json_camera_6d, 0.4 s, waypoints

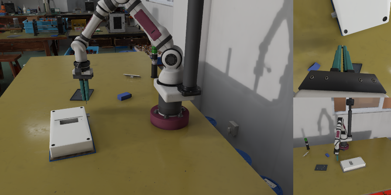R -280 1 1141, 0 91 41, -100 -3 6, 5. Camera 1303, 0 -91 -41
{"arm": {"position": [-0.280, 0.001, 1.141], "rotation": [-0.066, 0.413, -0.909, -0.998, -0.027, 0.061], "gripper": 0.005}}

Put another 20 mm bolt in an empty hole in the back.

{"arm": {"position": [-0.290, 0.003, 1.094], "rotation": [-0.066, 0.408, -0.910, -0.998, -0.022, 0.063], "gripper": 0.000}}
